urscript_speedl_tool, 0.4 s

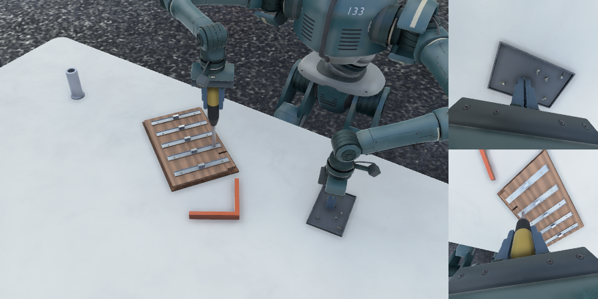R -26 753 987, 0 100 0, -100 0 4, 32. L 292 917 767, 0 100 -1, -29 -1 -96, 2. Base. Camera 1692, 0 68 73, 100 -1 0

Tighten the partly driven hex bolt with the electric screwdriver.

speedl(in_tool([0.000, -0.001, 0.008, 0.00, 0.00, 0.00]), a=5) # right
rq_move(254) # right
speedl(in_tool([0.000, 0.000, 0.000, 0.00, 0.00, 0.00]), a=5) # left
rq_move(254) # left
set_base([0.000, 0.000, 0.000])
